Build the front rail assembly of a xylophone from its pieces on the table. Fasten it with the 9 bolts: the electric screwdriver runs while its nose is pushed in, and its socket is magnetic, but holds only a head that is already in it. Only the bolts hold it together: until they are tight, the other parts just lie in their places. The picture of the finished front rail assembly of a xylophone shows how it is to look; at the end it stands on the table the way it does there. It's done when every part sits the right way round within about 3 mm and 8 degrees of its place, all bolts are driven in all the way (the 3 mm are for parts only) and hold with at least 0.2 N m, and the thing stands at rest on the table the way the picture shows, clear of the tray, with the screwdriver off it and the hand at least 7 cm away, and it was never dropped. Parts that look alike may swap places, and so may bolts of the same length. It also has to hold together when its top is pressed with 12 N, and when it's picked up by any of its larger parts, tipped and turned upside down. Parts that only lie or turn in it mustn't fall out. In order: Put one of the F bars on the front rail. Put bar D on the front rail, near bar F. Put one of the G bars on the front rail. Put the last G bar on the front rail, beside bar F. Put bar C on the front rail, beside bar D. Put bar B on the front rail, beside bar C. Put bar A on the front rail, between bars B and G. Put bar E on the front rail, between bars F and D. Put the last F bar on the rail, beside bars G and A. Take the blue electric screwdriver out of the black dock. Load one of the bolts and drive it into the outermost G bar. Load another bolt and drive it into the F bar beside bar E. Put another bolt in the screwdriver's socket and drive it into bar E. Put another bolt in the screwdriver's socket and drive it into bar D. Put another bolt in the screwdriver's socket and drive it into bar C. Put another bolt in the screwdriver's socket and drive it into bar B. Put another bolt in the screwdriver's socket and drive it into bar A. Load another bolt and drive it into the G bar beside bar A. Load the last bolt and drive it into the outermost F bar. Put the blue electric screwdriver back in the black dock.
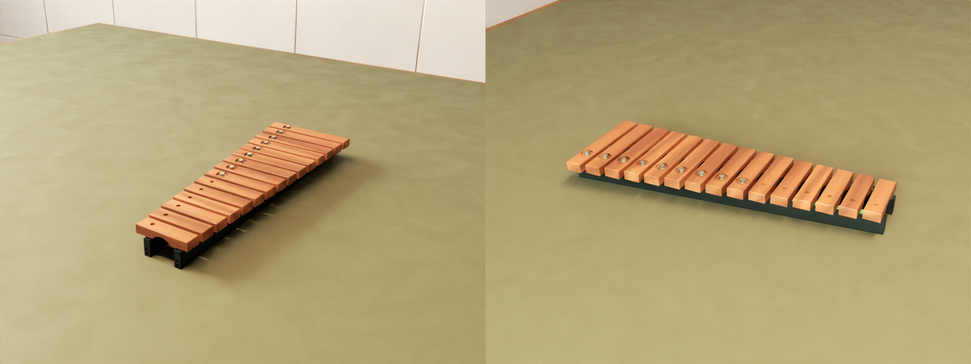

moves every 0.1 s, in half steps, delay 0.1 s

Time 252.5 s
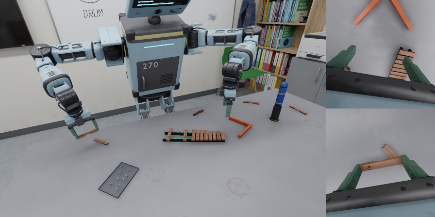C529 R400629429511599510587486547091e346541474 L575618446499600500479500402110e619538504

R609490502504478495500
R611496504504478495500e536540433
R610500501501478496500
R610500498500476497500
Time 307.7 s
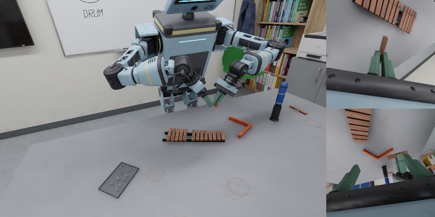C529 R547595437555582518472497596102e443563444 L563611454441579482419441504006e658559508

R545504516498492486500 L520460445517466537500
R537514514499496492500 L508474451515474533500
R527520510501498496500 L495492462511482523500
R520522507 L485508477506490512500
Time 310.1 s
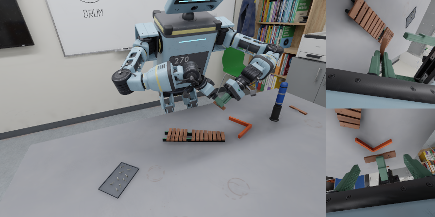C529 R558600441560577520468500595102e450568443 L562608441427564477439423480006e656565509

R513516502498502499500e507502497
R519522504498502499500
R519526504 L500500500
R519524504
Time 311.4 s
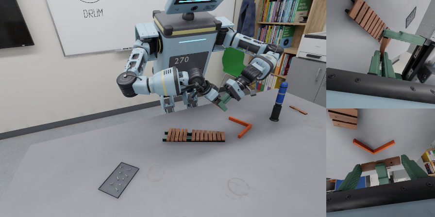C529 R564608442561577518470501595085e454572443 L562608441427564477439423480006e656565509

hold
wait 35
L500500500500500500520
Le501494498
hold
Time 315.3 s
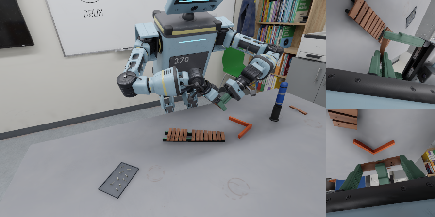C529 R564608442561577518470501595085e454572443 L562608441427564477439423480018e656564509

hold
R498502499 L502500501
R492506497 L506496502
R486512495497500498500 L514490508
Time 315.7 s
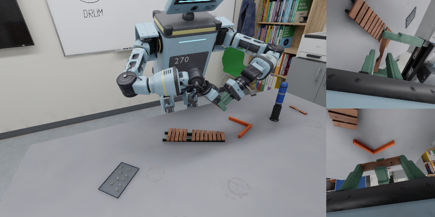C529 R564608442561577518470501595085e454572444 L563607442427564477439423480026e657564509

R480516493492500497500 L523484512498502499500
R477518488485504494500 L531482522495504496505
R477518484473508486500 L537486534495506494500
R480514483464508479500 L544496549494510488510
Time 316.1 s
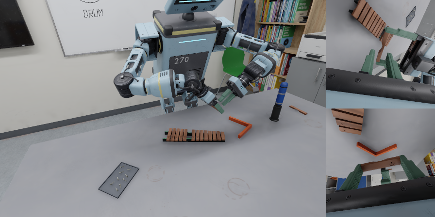C529 R560612439565576510472511595085e446574447 L568604445428565477437424483031e662561515

R483506483454508472500 L550506564489516485500
R487502483451506469500 L552512575487520481509e538476564
R488500486451502469500 L553514583485522479500
R487498488451498472500 L553514580487520481508
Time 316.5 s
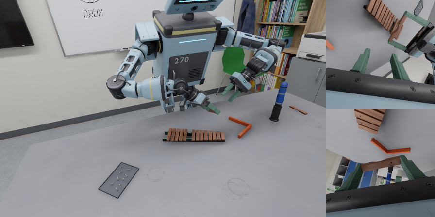C529 R556613436579559484483547587085e435581456 L579605460434572479427432497050e669557529

R485500489451492472500 L550516578490520480500
R485498489450486474500 L550512571488522482510
R484500491450482474500 L557514568488522482500
R486500495452478478500 L564514561490522480509
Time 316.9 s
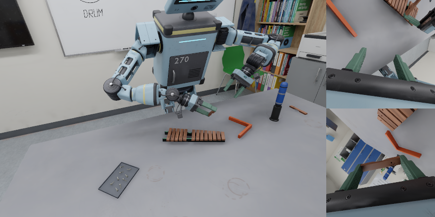C529 R553613434590533473490578562085e428586465 L590608476442579481419444515068e674553546

R484500498454474482500 L573514553490524480500
R484502498456468486500 L582512540491524481509
R484502498455464487500 L591510531492524480500
R483504500456462493500 L597508526492526480510
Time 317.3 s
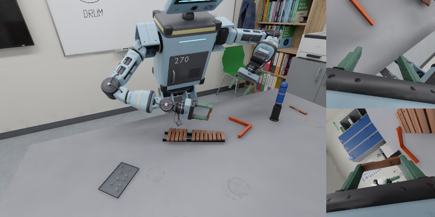C529 R550613433598513486492595530085e426582464 L607611487451586485416458534086e676548561

R482506504458462497500 L598506524491526481500
R482508504459460502500 L596506525493526483508
R482510504458456507500 L591508524494524481500
R480512503457456511500 L590510523496524482505
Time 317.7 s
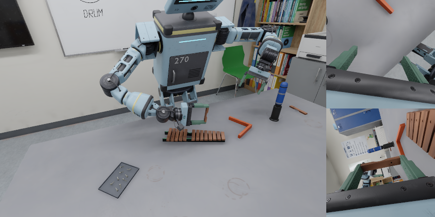C529 R546615434599511512490599495085e429575456 L628612493460591488420472552104e675544571

R480514503459456515500 L594510524496526482500
R480514500462458519500 L596510520496528482500
R480514500462462525500 L593510511496528482500
R478516499462464529500 L589514500497526483500
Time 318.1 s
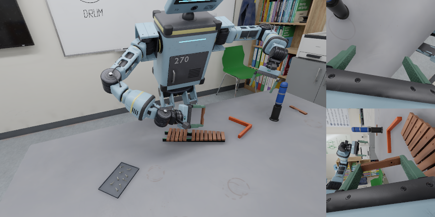C529 R541618434588530536486591461085e434566449 L648615498470595492429484568109e674541576

R476518495461462531500 L583516488497524483500
R475520494460464535500 L579518476499524484500
R473520493458468541500 L582520465500526483500
R471520492458472544500 L585524458500528483500e507514446
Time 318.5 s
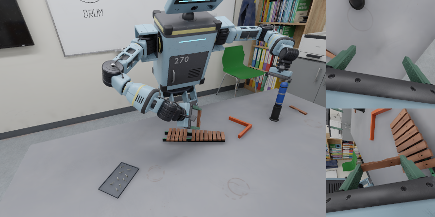C529 R536622433566561544480570431085e440553443 L666618494480598495442492581109e675544570

R471518489458474544500 L586524456500528483500
R472518487457476546500 L587522454500528483500
R471518486455480549500 L582526458502528484500
R470518483455484549500e557442482 L575530461501526486500
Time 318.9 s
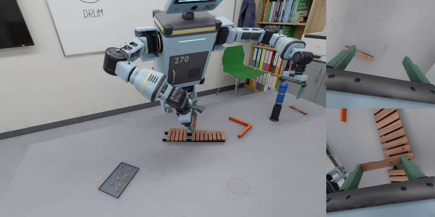C529 R530626431533590528477537410085e449537438 L685623485491600499460497592109e676548557

R473522483458488544500e551474487 L563536467502522487500e497516446
R478528489468492534500e541500490 L545538476501516488500
R487528491478496521500e529512494 L528530481499510492500
R492532497489498512500e515524496 L515532493
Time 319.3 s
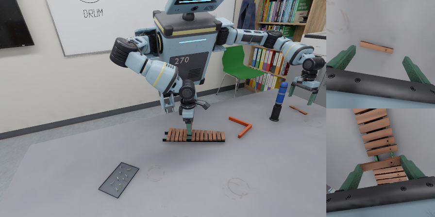C529 R525631428504600503479504402085e458535436 L697631479499600500474499596109e675551547

R497524500e504528498 L505522496
R500514500 L501512498
R499508502500500500500
hold
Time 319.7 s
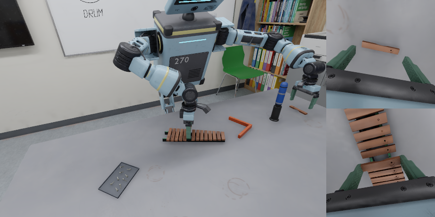C529 R524636427501600500479500402085e459539436 L699635478499600500475499597109e674553546

hold
hold
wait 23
R501502498 L500504500
R501506498 L500510500
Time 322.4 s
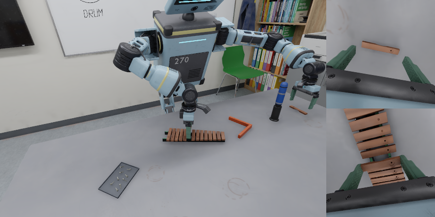C529 R524636427501600500479500402085e459539436 L699635478500600500474500597109e674553546

R503512500 L500520500
R503518500498500499500 L500530500
R500520500 L500538500
R500518500 L499538502500502500500
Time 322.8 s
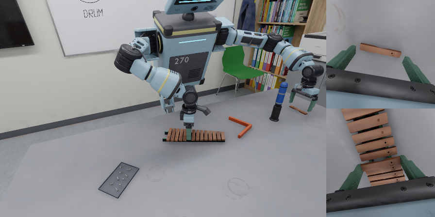C529 R524639427501600499480500402085e460541435 L698641479499600500474499597109e674555544

R500512500 L500528500
R500508500 L502518501
R500504500
R500502500 L500502500
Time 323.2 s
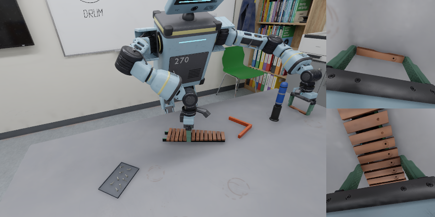C529 R524641427501600499479499402085e460543435 L699646479499600500475500597109e673557543

hold
R500500500500500500514 L500502500500500500487
R500500500500500500509
hold
hold
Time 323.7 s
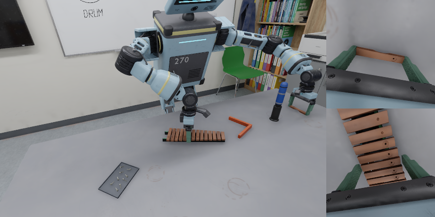C529 R524641427501600499479499402094e460543435 L699646479499600500475500597104e673557543

hold
hold
L500500500500500500490
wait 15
R500498500 L500496500
R500492500 L500490500
R500484500 L495480504500498500500
R500476500 L488470513500496500500
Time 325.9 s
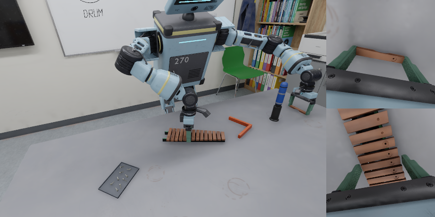C529 R524640427501600499479499402094e460542436 L698644479499600500475500597104e674556544

R491464499 L476462527500494500500
R479454495 L462462539500492500500
R461448492 L447464553500490500500
R442444488502500501500 L433466565500486503500
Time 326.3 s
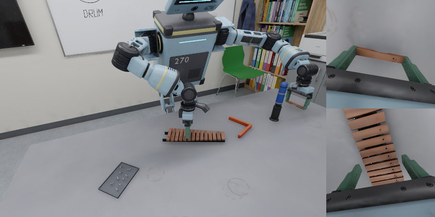C529 R521632427501600499479499402094e453536437 L692637485500600500470500595104e675551557

R436446486 L427466571500484503500
R439456488 L422468570502484501500
R450468491 L419472557502484501500
R466478493e472482514 L416476538502484501500
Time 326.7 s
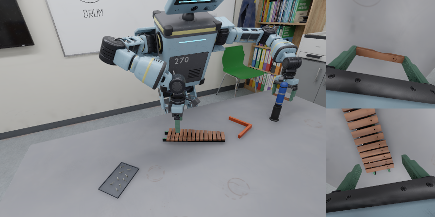C529 R508621424501600499479500402094e439531442 L676629500500600500459500591104e675544572

R482488494500500503500 L413482518502484501500
R492494497 L410488499500486503500
L407494485500486503500
R500500500 L404494475500486500500
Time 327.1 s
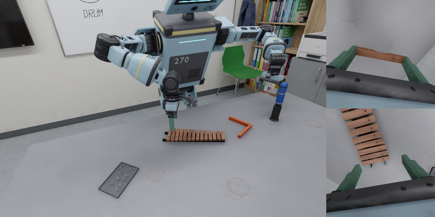C529 R504618423500600500479500402094e438529443 L657626502500600500449500586104e675545571

L407492468500486500500e506518437
L416490456500484500500
L428488438500484500500
L443488422502484501500
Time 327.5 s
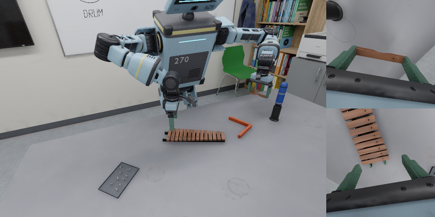C529 R504618423500600500479500402094e438529443 L637624494500600500439500580104e675550555

L456486411499486502500
L462486406499486502500
L466488411500486500500e478508408
L469488416500486500500
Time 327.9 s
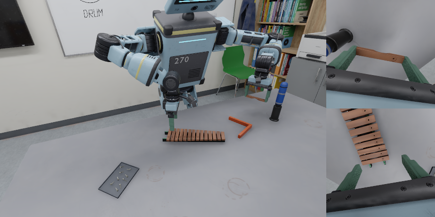C529 R504618423500600500479500402094e438529443 L628621475499600501431499572104e672554534

L476488431498490499500
L482492453498494499500
L490496476500496500500
hold
